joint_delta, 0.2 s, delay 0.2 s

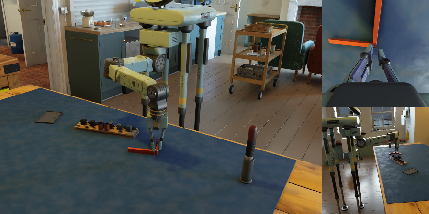R joints 4 96 -94 79 -83 88 46, 717 345 51, 0 0 -100, -48 88 0, 13. Torso joints 611. Base. Camera 1727 980 707, -79 -49 -37, -53 85 2

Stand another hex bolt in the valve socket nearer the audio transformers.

R502492510508490507089500 B500500500
